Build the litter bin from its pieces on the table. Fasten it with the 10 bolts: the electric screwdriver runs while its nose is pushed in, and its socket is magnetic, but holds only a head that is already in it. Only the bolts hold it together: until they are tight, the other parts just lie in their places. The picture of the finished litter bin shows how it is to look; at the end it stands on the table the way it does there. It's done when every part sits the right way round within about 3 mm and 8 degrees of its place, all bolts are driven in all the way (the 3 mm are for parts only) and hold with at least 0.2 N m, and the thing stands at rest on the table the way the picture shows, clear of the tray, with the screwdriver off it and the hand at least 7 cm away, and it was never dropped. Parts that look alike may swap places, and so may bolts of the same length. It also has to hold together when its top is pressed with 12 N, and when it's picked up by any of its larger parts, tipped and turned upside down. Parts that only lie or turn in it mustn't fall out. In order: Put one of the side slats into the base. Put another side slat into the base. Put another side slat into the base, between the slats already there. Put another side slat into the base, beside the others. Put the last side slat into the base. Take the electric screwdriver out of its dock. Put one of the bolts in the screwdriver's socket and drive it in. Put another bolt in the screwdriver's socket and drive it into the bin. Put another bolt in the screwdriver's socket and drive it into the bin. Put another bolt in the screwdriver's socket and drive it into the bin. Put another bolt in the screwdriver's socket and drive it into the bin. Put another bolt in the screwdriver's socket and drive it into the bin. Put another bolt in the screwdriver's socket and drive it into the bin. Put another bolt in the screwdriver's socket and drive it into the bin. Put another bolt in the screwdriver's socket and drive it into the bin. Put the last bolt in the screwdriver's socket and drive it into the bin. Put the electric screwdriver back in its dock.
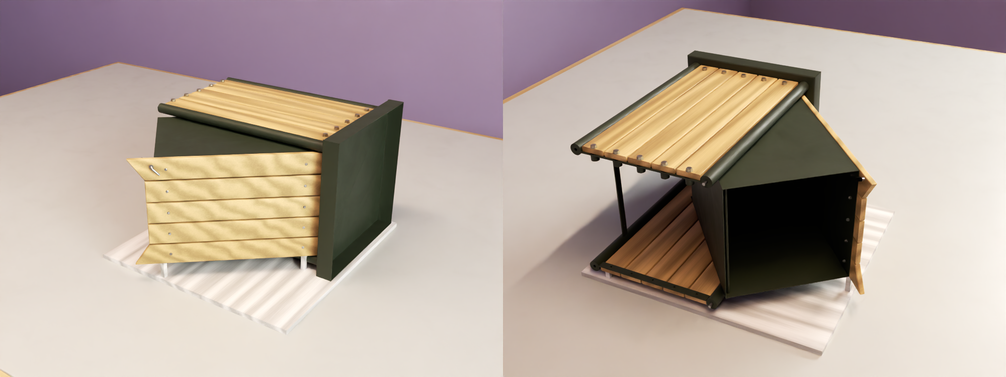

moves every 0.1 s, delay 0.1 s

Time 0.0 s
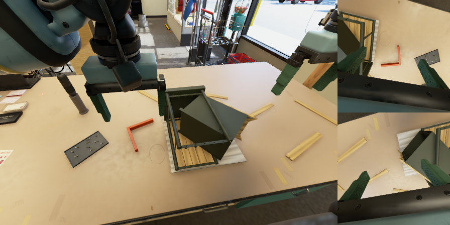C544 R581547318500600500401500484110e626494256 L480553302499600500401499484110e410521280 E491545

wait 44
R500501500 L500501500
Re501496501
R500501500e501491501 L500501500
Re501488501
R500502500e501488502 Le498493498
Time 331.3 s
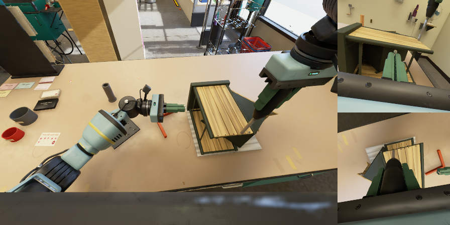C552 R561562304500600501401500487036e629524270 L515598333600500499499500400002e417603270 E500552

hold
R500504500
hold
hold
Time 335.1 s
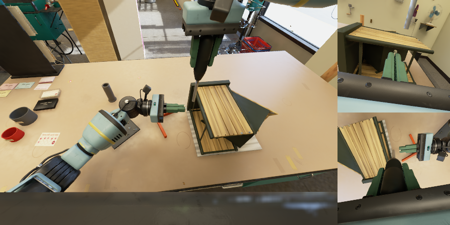C552 R519549331500600500401500488036e587511294 L515599333600500499499500400002e417603270 E500552

R487499509
R495499504
R499499501
hold
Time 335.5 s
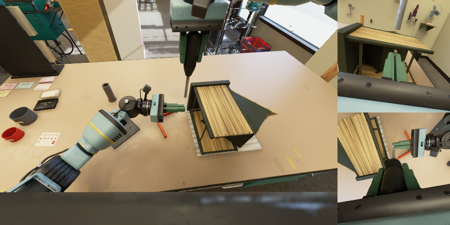C552 R514549334500600500401500488036e579511297 L515598333600500499499500400002e416603270 E500552

hold
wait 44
L500500500500500500508
L499495501
L499489502
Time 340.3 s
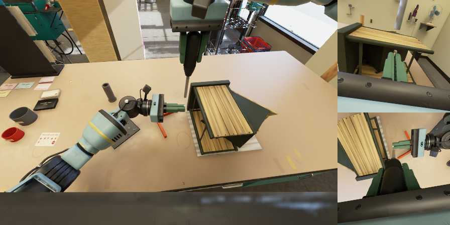C552 R514549334500600500401500488036e579512297 L515599333600500499499500400002e416603270 E500552

L499484503
L500481504
L500482503
L500487502
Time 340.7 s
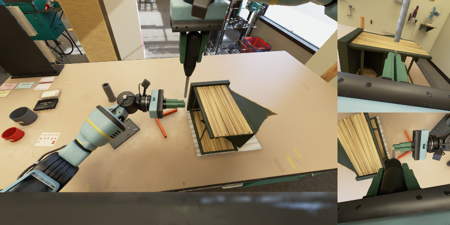C552 R514549334500600500401500488036e579512297 L515592334600500499499500400002e415601272 E500552

L500490501
L499493500
L499493500
L500493500
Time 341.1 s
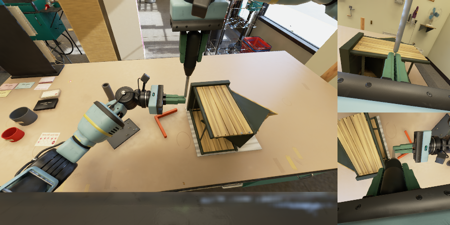C552 R514548334500600500401500488036e579511297 L515588335600501499499500400002e415599274 E500552

R500502500500500500500 L500495501500500499508
L500496501
R500502499
hold
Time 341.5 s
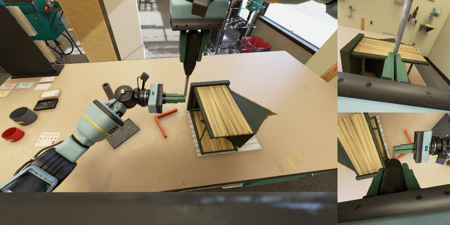C552 R514548334500600501401500488036e579511297 L515587335600501498498500400003e414598274 E500552

L500497500
L500497500
L500496500
L501496499
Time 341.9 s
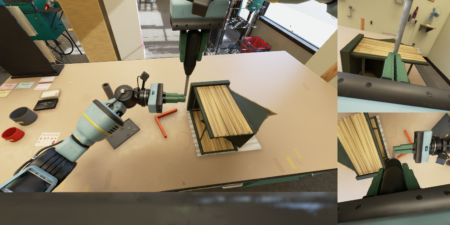C552 R514548334500600501401500488036e579511296 L515586335600501498498500400003e414598275 E500552

hold
hold
R500503500 L500500500
L500502500
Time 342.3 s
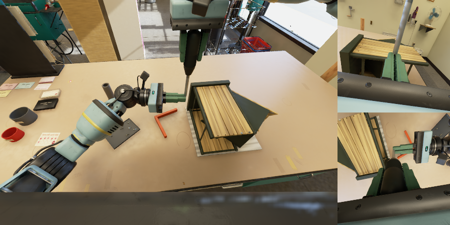C552 R514548334500600501401500488036e579511297 L515586335600501498498500400003e414598275 E500552

hold
L500500500
hold
hold
hold
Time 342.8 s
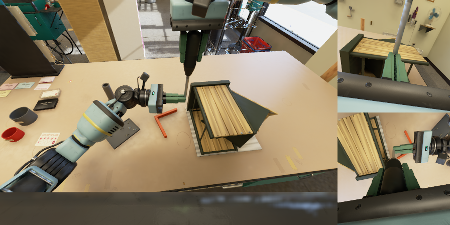C552 R514548334500600501401500488036e579511297 L515587335600500498498500400002e414599274 E500552

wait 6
L500500500500499499515
L500500500500499499508
L500501500500500500500
hold
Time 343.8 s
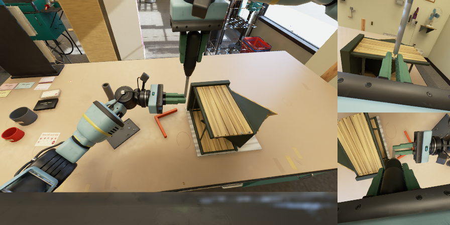C552 R514549334500600500401500488036e579511297 L515587335600500499499500400010e414599274 E500552

L498501500
L493501500
R501499499 L485503500
R505500496 L476508500499500500500
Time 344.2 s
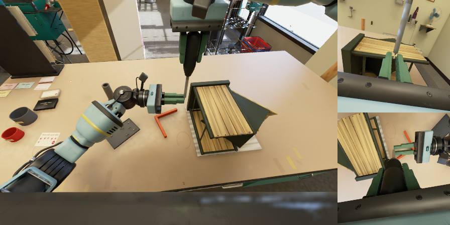C552 R514549334499600500401499488036e579512297 L513587335600500499499500400010e414599274 E500552

R510500491 L472513500495500502500
R519500484 L476513501483499508500
R527500479 L482511500472498513500
R534500476 L485511499469496514500
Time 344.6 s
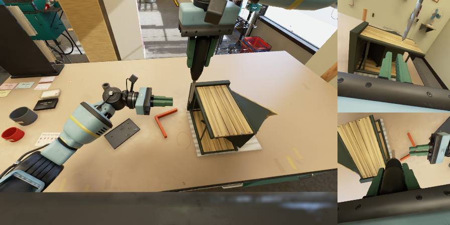C552 R522550328500600501401500488036e590513294 L501593335599511499502476403010e403595272 E500552

R536501474e541502482 L485512499468495514500
R536502473 L484512499468493515500
R534502472 L484512499469491515500
R534499472 L485511500470489515500
